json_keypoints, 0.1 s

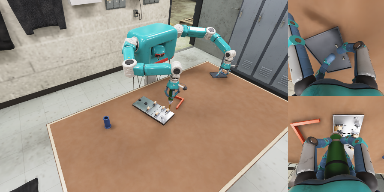R 520 -268 175, -2 -3 -100, -58 -81 4, 28, tips 0 -21 122, 22 0 122, 0 20 123, -19 0 122. L 502 507 26, 0 0 -100, 98 -17 0, 10, tips 0 12 111, 96 0 109, 0 -11 111, -95 0 110. Base. Camera 1071 -954 895, -60 48 -65, 63 78 0
{"right": {"points": [522.5, -264.5, 295.0, 533.9, -248.9, 174.2, 506.3, -287.6, 176.0], "thumb": [0.0, -21.3, 121.6], "index": [21.6, 0.0, 121.9], "middle": [0.0, 19.8, 122.8], "ring": [-19.4, 0.0, 121.9]}, "left": {"points": [502.1, 507.6, 146.5, 516.7, 504.8, 26.5, 487.7, 509.9, 26.4], "thumb": [0.0, 11.5, 111.0], "index": [95.8, 0.0, 109.0], "middle": [0.0, -11.4, 110.8], "ring": [-94.8, 0.0, 109.9]}, "base": [0.0, 0.0, 0.000]}

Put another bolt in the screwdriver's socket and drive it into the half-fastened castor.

{"right": {"points": [522.5, -265.1, 294.2, 529.8, -255.5, 173.7, 510.7, -282.2, 174.9], "thumb": [0.0, 8.8, 102.4], "index": [-21.4, -3.0, 85.0], "middle": [1.0, -23.3, 85.8], "ring": [21.7, -3.0, 84.8]}, "left": {"points": [502.1, 507.6, 146.2, 516.8, 504.9, 26.3, 487.6, 510.0, 26.2], "thumb": [0.0, 11.6, 111.0], "index": [96.8, 0.0, 108.4], "middle": [0.0, -11.2, 110.8], "ring": [-96.6, 0.0, 108.1]}}
